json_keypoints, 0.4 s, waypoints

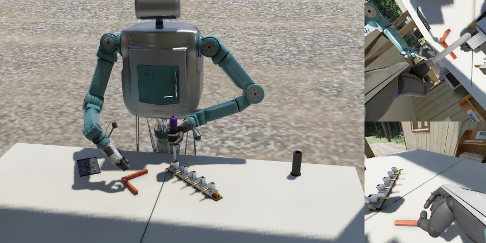R 435 -79 837, -42 49 -77, 87 45 -19, 2, tips 18 35 106, 18 59 108, 7 44 74. L 386 118 941, 99 11 -11, -11 99 -7, 0, tips 36 -63 103, 20 -36 69, 6 -37 68. Base. Camera 2022 437 1841, -89 -15 -43, -16 99 -2
{"right": {"points": [485.5, -137.9, 928.7, 425.8, -84.2, 838.8, 444.8, -74.5, 834.7], "thumb": [17.7, 34.8, 106.3], "index": [18.4, 59.2, 108.1], "middle": [6.5, 43.9, 74.4]}, "left": {"points": [267.7, 105.2, 953.6, 385.2, 127.9, 939.9, 387.5, 108.1, 941.2], "thumb": [35.5, -63.2, 103.2], "index": [20.1, -36.5, 69.2], "middle": [5.6, -37.1, 67.8]}, "base": [0.0, 0.0, 0.000]}

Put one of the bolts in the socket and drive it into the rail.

{"right": {"points": [485.3, -137.8, 928.8, 425.6, -84.1, 839.0, 444.7, -74.3, 834.8], "thumb": [17.6, 34.8, 106.8], "index": [18.3, 58.9, 107.9], "middle": [6.5, 44.0, 74.6]}, "left": {"points": [268.8, 106.8, 952.1, 386.2, 129.6, 938.3, 388.5, 109.7, 939.6], "thumb": [34.4, -65.6, 102.0], "index": [21.7, -44.5, 57.2], "middle": [6.0, -46.8, 57.8]}}
